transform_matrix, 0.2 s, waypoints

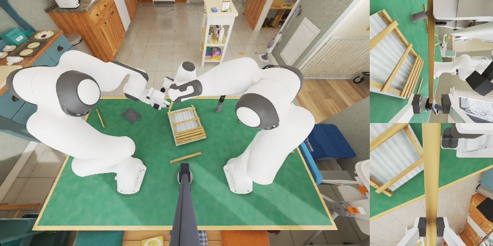R 530 62 1005, 25 29 -92, 22 91 35, 15. L 437 120 985, -23 -91 -34, -24 -28 93, 30. Head 0 60. Camera -93 0 1656, 50 0 -87, 0 -100 0
right matrix: -0.943 0.222 0.247 0.530 0.291 0.912 0.290 0.062 -0.161 0.346 -0.924 1.005; gripper: 0.015
left matrix: 0.944 -0.238 -0.230 0.437 -0.294 -0.284 -0.913 0.120 0.152 0.929 -0.338 0.985; gripper: 0.030
head: -0.001 1.048

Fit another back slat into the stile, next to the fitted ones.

right matrix: -0.926 0.288 0.244 0.527 0.352 0.891 0.287 0.061 -0.135 0.351 -0.926 1.005; gripper: 0.011
left matrix: 0.935 -0.270 -0.231 0.444 -0.308 -0.293 -0.905 0.148 0.177 0.917 -0.357 0.991; gripper: 0.070
head: -0.002 1.049
